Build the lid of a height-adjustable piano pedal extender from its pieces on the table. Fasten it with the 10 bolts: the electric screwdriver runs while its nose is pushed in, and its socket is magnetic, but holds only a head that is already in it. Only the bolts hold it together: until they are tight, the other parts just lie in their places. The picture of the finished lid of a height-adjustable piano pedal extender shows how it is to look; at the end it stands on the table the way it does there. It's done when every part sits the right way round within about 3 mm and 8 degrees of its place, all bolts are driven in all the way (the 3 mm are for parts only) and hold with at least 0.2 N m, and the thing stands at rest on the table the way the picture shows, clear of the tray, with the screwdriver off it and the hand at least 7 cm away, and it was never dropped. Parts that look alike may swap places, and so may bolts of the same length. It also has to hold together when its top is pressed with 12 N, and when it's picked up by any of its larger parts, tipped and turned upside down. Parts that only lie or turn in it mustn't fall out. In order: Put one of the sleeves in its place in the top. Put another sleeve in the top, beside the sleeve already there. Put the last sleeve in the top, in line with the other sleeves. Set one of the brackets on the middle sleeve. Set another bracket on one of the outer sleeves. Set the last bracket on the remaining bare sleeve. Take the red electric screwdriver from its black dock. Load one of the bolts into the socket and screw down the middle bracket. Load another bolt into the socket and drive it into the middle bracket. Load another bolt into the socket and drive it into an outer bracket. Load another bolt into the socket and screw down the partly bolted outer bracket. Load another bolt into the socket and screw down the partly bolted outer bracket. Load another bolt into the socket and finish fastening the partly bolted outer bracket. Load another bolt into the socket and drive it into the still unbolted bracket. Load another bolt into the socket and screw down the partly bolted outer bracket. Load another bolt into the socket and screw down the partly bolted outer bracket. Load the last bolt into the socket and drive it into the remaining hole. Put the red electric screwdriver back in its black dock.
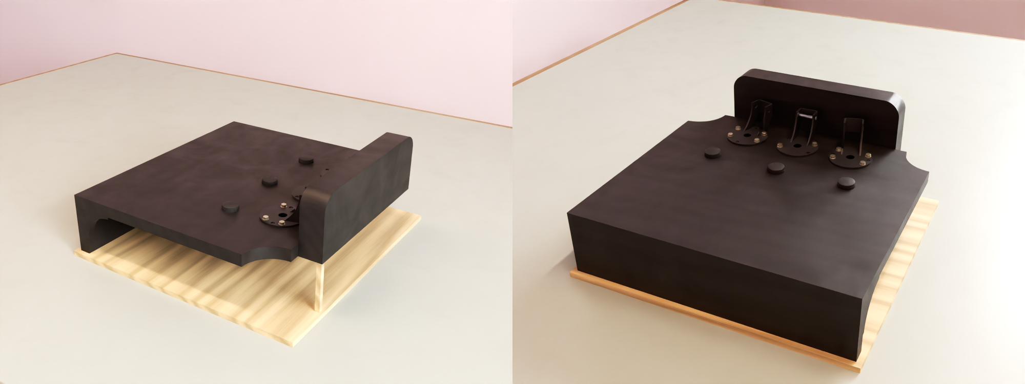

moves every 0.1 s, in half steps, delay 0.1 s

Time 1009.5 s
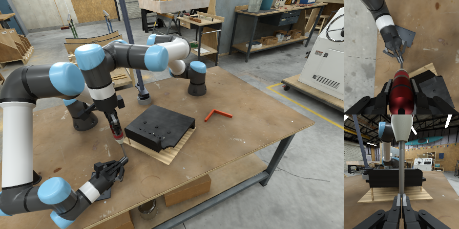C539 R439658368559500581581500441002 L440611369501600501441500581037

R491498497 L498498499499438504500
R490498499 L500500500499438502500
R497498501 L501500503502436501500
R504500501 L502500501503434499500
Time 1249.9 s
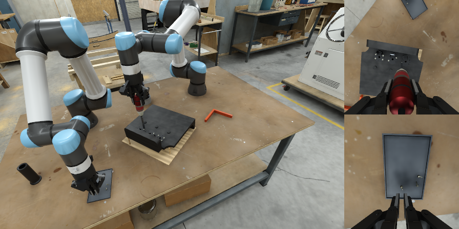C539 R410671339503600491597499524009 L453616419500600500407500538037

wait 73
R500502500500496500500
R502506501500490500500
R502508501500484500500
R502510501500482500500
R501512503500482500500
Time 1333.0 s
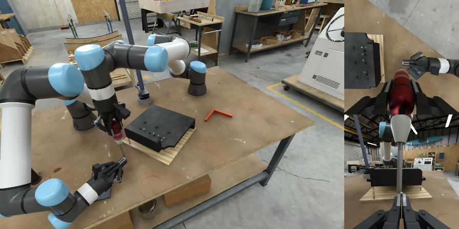C539 R437658367559500581581500441002 L439612369499600501445501416037

R497496503 L501500496496554501500
R502496494 L501498496494564498500
R505496491 L501502498496566499500
R503496499 L498504499498564499500
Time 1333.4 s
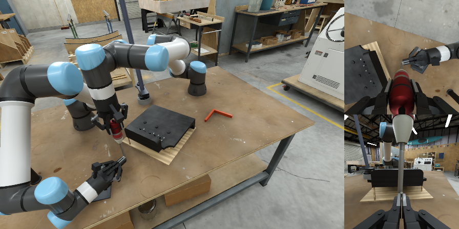C539 R437658367559500581581500441002 L439612369499600500417500445037

R503496505 L498502499500564500500
L501502498500566500500
R501496503 L501504498500566500500
R501498503 L498504499498564499500
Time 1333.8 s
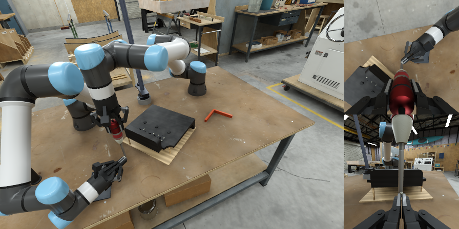C539 R437657368559500581581500441002 L439612369499600501400499490037

L498504499498556499500
R499498502 L501504498498524499500
L501504496500494500500
R500498500 L501502496498480499500
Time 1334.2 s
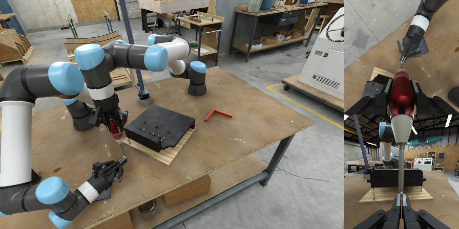C539 R437657368559500581581500441002 L439612369499600501402499518037

L501504498498478499500
R500500500 L501502498498482499500
L501502498498486499500
R499500502 L501502498498492499500
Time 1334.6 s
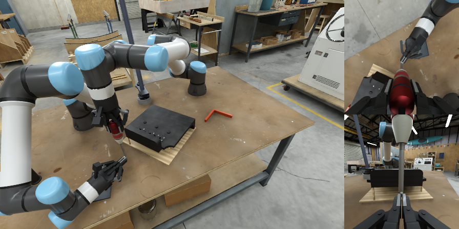C539 R437658368559500581581500441002 L439612369499600501400499505037

hold
hold
hold
hold
hold
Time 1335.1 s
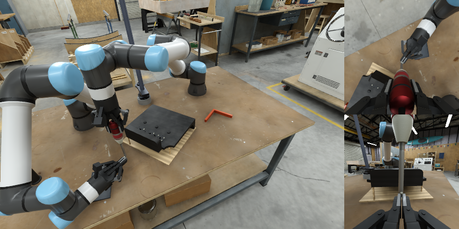C539 R437658368559500581581500441002 L439612369499600501400499502037

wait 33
R500498500
R504498501
R506498500
R498498499
R487498500
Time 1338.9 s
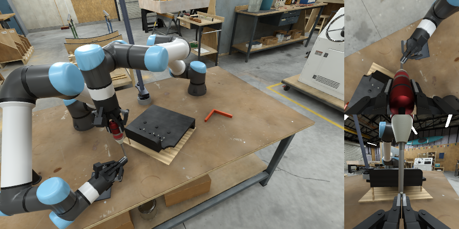C539 R437658368559500581581500441002 L439612369500600501400500502037

hold
R497498503 L501502498498498499500
R505498504 L501502498499492497500
R510496501 L500500500499482497500
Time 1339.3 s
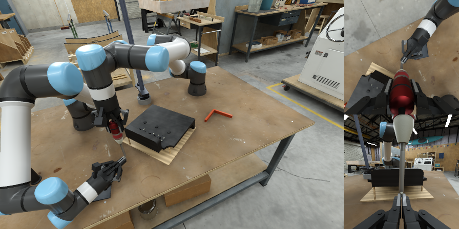C539 R436658368559500581581500441002 L439612369499600501400499500037

R509494499 L500500500498464499500
L498500499498448499500
R494496500 L498502499499440502500
R485496501 L501502498499436502500
